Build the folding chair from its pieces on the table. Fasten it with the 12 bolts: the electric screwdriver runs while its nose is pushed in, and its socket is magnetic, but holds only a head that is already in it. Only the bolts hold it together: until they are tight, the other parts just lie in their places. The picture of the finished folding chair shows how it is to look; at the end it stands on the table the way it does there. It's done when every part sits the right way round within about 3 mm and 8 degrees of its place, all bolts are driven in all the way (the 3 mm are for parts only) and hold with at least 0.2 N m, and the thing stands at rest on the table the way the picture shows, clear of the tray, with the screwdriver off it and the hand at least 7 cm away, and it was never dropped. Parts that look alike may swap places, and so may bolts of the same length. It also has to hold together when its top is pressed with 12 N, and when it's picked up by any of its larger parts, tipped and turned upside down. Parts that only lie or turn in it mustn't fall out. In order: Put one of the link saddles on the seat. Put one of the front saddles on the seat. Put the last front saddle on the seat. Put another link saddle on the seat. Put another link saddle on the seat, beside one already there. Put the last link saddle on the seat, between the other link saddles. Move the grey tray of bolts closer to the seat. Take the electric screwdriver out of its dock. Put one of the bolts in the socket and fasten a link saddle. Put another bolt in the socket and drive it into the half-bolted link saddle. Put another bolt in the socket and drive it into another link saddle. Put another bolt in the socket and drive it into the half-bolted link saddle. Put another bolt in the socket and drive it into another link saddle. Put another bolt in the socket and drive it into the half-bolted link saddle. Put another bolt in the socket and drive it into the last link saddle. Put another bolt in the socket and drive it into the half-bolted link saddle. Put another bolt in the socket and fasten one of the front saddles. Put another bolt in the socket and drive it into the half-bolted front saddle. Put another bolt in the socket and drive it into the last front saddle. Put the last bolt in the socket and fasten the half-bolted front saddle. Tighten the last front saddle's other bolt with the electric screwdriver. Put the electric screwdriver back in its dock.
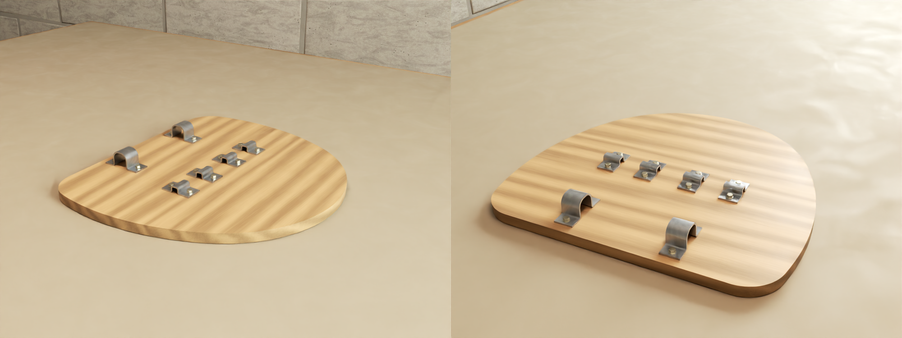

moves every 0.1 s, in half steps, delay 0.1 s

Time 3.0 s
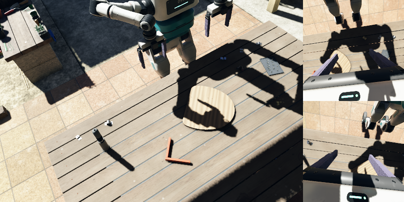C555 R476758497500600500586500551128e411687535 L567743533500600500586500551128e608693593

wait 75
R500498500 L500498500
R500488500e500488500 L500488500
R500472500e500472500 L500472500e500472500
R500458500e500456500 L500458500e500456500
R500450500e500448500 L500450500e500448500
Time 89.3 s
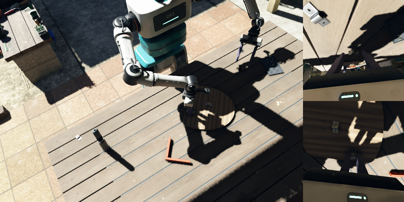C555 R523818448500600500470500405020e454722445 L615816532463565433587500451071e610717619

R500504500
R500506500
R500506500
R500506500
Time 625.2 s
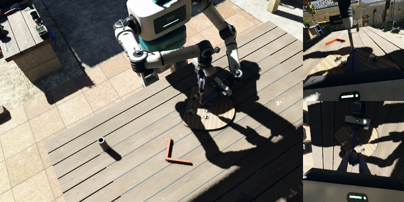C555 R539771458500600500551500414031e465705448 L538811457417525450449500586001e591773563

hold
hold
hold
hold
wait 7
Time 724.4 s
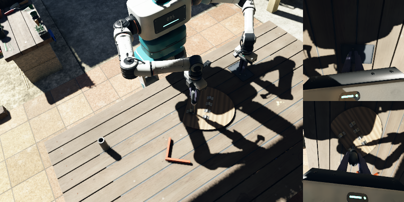C555 R528781447500600501550501414031e453710445 L610816517503600502434501575009e617735588

L500500500500500500500
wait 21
L500502500
L500512498500506500500
L499522496500512500500
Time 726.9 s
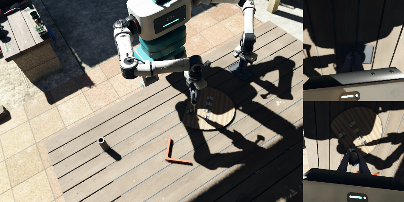C555 R528781447500600501550501414031e453710445 L610817517503600502434501576009e617735589

L499522496500512500500
L500518498
L500514498500502500500
L500512498
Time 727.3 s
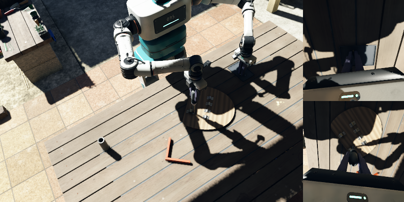C555 R528781447500600501550501414031e453710445 L610821516503600502440500580009e617736587

hold
L500502500
L500502500500500500503
L500502500500500500503
L500502500500500500491
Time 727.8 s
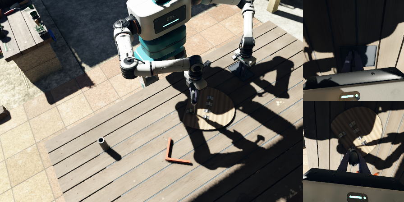C555 R528781447500600501550501414031e453710445 L610822516503600502440500580009e617737587

hold
hold
hold
hold
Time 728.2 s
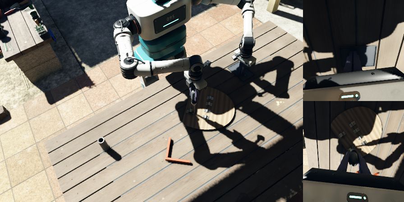C555 R528781447500600501550501414031e453710445 L610822516503600502440500580002e617737587

hold
hold
hold
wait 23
R500502500 L500486500
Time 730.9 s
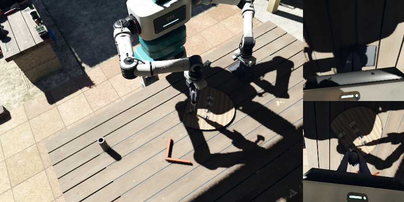C555 R528781447500600501550501414031e453710445 L610822516503600502440500580002e617737587

R500504500 L500462500
R500508500 L481448487495502507500
R500510500 L452452468489502516500
L428468446482502523500e502496489
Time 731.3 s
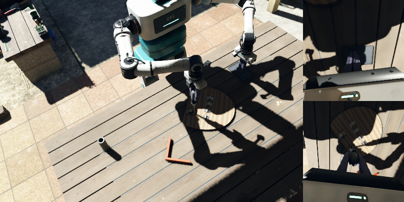C555 R528781447500600501550500414031e453710445 L607814514499600499440501580002e617735588

R500508500 L413484430479504530500
L408494427477504532500
R500508500 L404496429476504535500
L402498430476504535500
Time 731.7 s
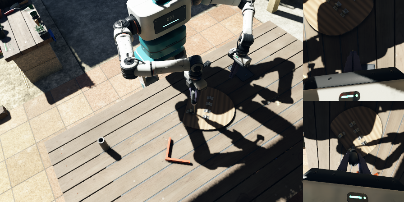C555 R528781447500600501550500414031e453710445 L588811500478596484442500582002e617736584

L406496427475504533500
R500508500 L408494429477502532500
L407494431478502534500
L407492431478504534500
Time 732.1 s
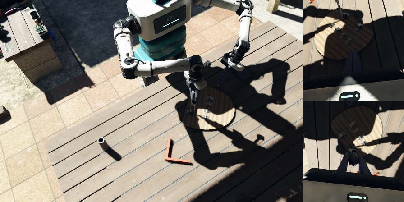C555 R528782447500600500550500414031e453710445 L567809484454583470445500583002e615744579

R500508500 L408488429476504535500
L409486433477502532500
R500508500 L410486437477502532500
L408496441479502532500
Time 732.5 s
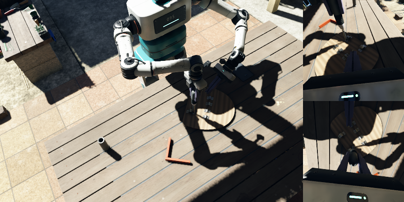C555 R528782447500600500550500414031e453710445 L546807470434563459447500585002e609754571

L409510445482502527500
R498510500 L423528453487502519500
L445546465
R498510500 L468544477
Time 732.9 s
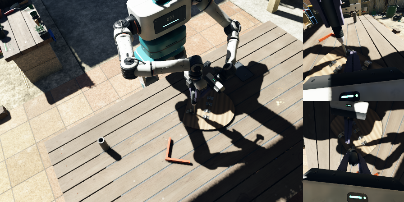C555 R528782447500600500550500414031e453710445 L528810459423545455449500586002e598767563

L486532490500498500500
L499522496
R498510502 L502516498
L502510500
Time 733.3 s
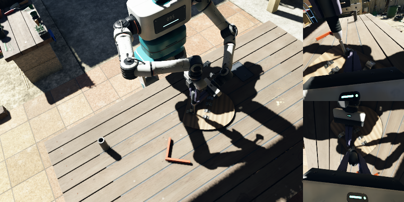C555 R528782447500600500550500414031e453711444 L526817456423545454448500586002e592771560

R500510500
hold
hold
hold
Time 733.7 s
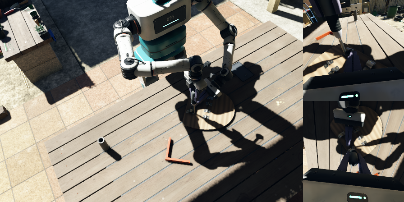C555 R528782447500600500550500414031e453711445 L525817456423545454448500586002e592771560

hold
hold
hold
hold
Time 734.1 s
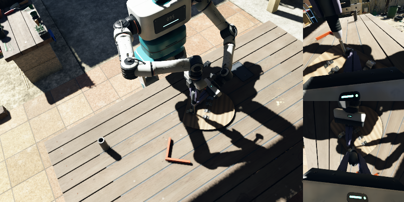C555 R528783447500600500551500414031e453711445 L526817456423545454448500586002e592771560

hold
hold
hold
hold
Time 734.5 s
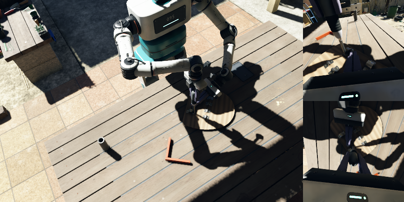C555 R528783447500600500550500414031e453711445 L526817456423545454448500586002e592771560

hold
hold
hold
R500506502
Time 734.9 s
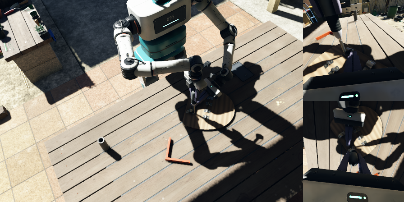C555 R528783447500600500550500414031e453711445 L526817456423545454448500586002e592771560

R498500502
R498500502
R498502500
hold
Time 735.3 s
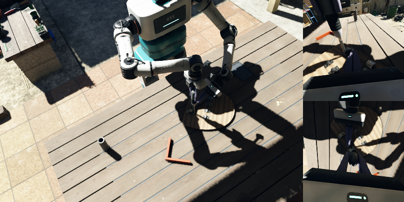C555 R528782447500600500550499414031e453710444 L526817456423545454448500586002e592771560

hold
hold
R500502500
R498482500
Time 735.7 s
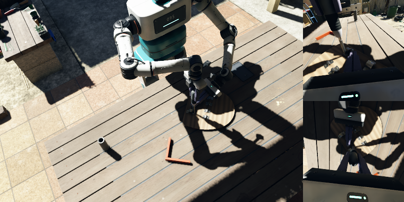C555 R528782447501600500550500414031e453710444 L526817456423545454448500586002e592771560

R494460501
R471460509e473474499
R446486518 Le503494495
R456514516 L500506500
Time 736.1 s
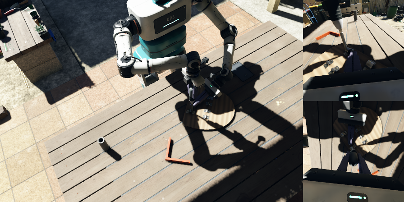C555 R524776449500600500550500414031e450707444 L526817456423544454448500586002e592771560

R483530507
R498530502
R500518500
R500510498
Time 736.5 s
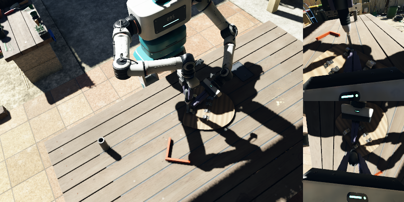C555 R520781450500600500550500414031e445709444 L525817456423544454448500586002e592770559

R500512498
R500514498
R498514500
R498512500
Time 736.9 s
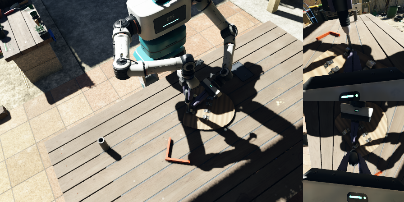C555 R520782450500600500550500414031e445709443 L525817456423544454448500586002e592770559

R500514498
R500510498
R500508500
hold
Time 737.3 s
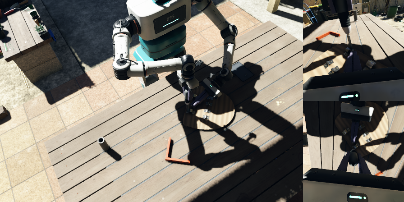C555 R519782450500600500550500414031e445709443 L525817456423544454448500586002e592770559

R502508500
hold
hold
R500508500
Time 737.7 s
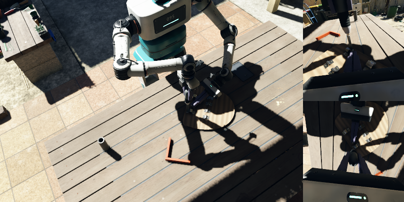C555 R520782450500600500550500414031e445709443 L525817456423544454448500586002e592770559

hold
hold
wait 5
R500504500
R500498500
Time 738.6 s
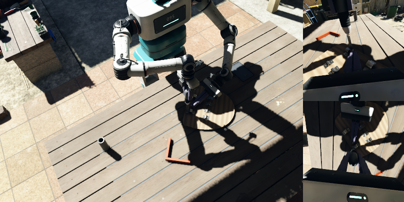C555 R519782450500600500550500414032e445709443 L525817456423544454448500586002e592770559

hold
R502502500
hold
hold
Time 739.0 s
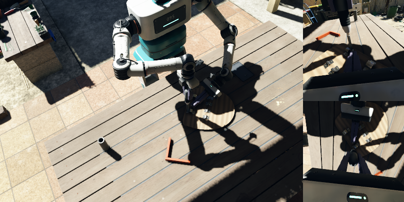C555 R519782450500600500550500414032e445709443 L525817456423544454448500586002e592770559

hold
R500502500
hold
hold
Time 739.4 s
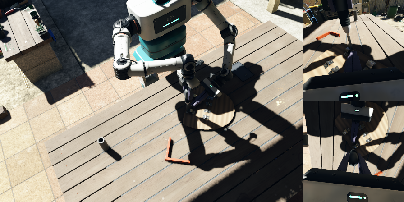C555 R520782450500600500550500414032e445709444 L525817456423544454448500586002e592770559

hold
R502500500
R500480500
R500456500
R502428502500514500500
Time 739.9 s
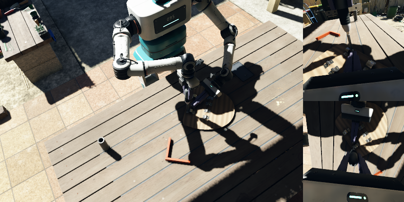C555 R520779450500600500550500414032e445709444 L525817456423544454448500586002e592770559

R505420505500534500500 L502504502500500500500
R510442508500564500500 L502492502495502509500
R510476510500590500500 L502478502489500520500
R514494512500602500500e515482505 L504470499486500525500
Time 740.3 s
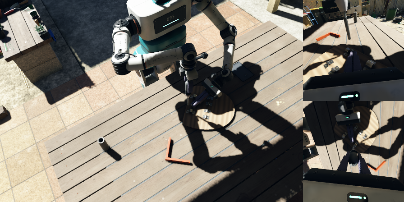C555 R521766451500600500517500401032e446702445 L526816456421540453449500586002e592771560

R516496511500604500500 L504472501486500523500
R518496511500604500500 L502482502490500514500
R516496511500602500500
R516498511500600500500
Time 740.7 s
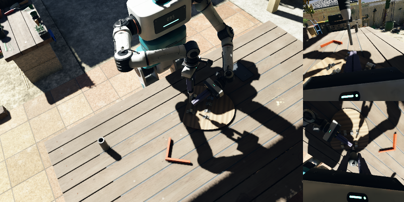C555 R524765454500600500443500418032e449699446 L526811457417525450449500586002e588776563

R514500512500596500500
R512504510500574500500e513486506
R507508505500546500500
R502506502500524500500
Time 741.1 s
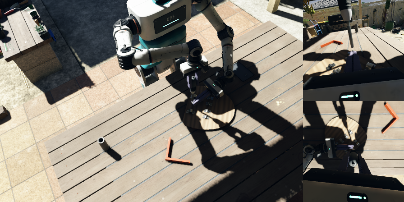C555 R527767456500600500405500469032e453696447 L526811457417525450449500586002e588776563

hold
L500498500
hold
R500498500
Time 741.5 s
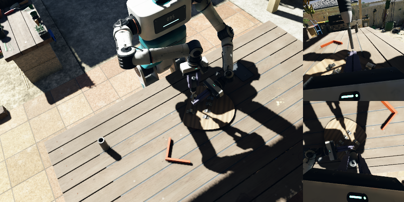C555 R527767456500600500404500473032e453696447 L526811457417525450449500586002e588776563

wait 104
R500502500
R498510500
R498516500
R498512498
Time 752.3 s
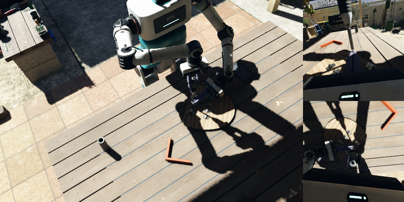C555 R527768456500600500404500473032e453697447 L526811457417525450449500586002e588775563

R500504500500486500500
R502500500500448500500
R502500502500416500500 L500496500498500502500
R502500502500404500500
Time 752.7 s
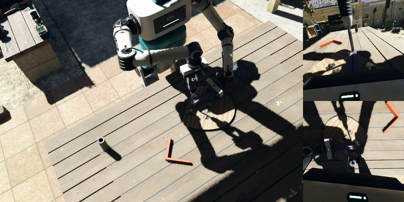C555 R527770456500600500410500457032e453698446 L526811457417526451449500586002e588775563

R501502504500404500500
R501502504500404500500
R501502504500402500500
R501500504502402500500e500506500
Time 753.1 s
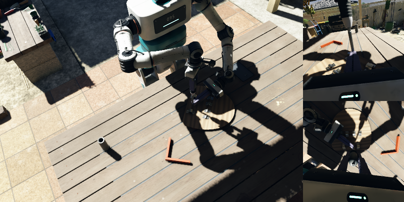C555 R528770456500600500461500408032e453701446 L526811457417525450449500586001e588776563

R500500502502404500500
R500498502500404500500
R498500502500418500500
R498500502500456500500
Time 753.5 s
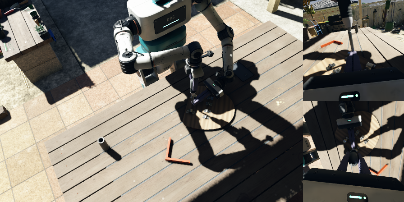C555 R528770457500600500533500406032e454703446 L526811457417525450449500586002e588776563

hold
R500500502500498500500
hold
hold
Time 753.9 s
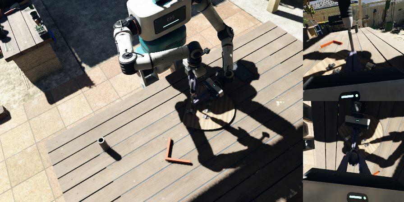C555 R528770457500600500551500414032e453703446 L526811457417525450449500586002e588776563

R500500500
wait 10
L500498500500500500514
L500500500500500500508
R500498500
L512494508
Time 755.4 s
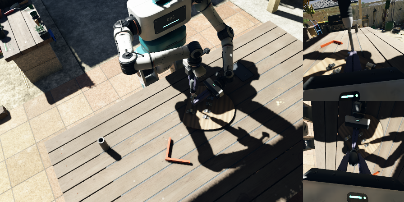C555 R528770457500600500551500414032e453703446 L526811457417525450449500586005e588776563

R500496500 L532484521
L555472515
L571464498
R500498512 L568464484
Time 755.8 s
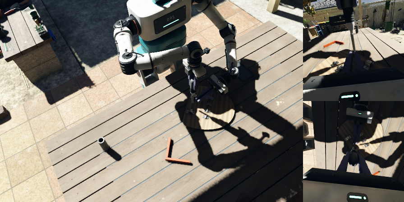C555 R528770457500600500551500414032e453703445 L535806459417525450449500586010e591774566

R501498528 L548472483
R501498553 L526482487
R502498571 L509492494
R502508571
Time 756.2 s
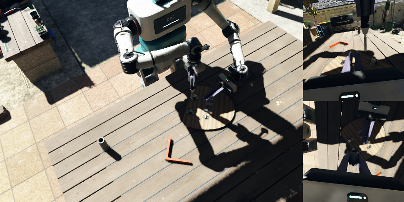C555 R528770465500600500551500414032e455703446 L544801456417525451449500586010e595770563

R500524559
R498536537
R497534515
R496524503e500506498
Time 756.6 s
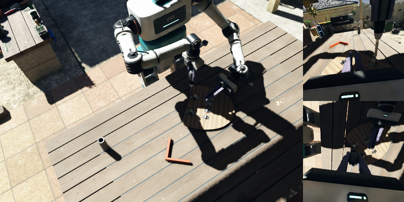C555 R528776476500600500551500414032e459704447 L544801456417525450449500586010e595770563

R498514500
L500500500
hold
R500498500
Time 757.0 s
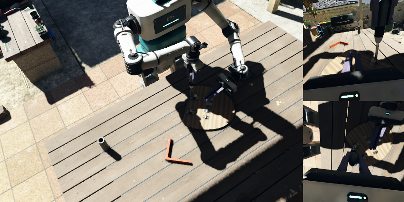C555 R528779476500600500551500414032e459705446 L544801456417525450449500586010e595769563

hold
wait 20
R500500502 L507500507501500496500
R501502504 L522502519506498489500
R501502506 L542506533513498480500
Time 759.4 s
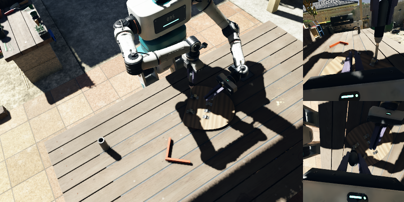C555 R528779476500600500551500414032e459706446 L545801456417526451449500586010e595769563

R501502504 L561512548519498470500
R500502500 L575514556522496466500
R497500496 L579512559522496466500
R497500494 L582510563524496463500
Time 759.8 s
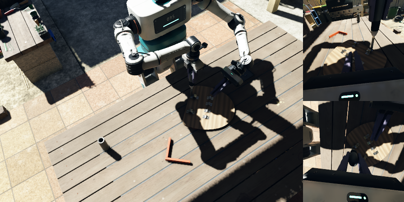C555 R528780477500600500551500414032e459706446 L557803466426548453446500584010e605760572

R497500494 L585508566524496463500
R499500494 L585508566524496465500
R503500495 L585510568526498465500
R506502499 L585510568526498465500
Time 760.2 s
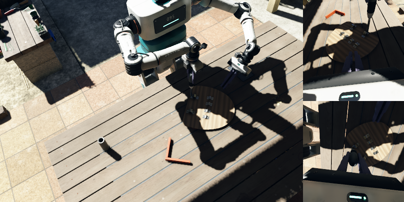C555 R527780476500600501551500414032e458706446 L576805480444573461443501582010e613747580

R505502503 L585508570526496465500
R505502503 L586504572526496465500
R503502504 L584502573526496465500
R501502504 L581504569526496465500
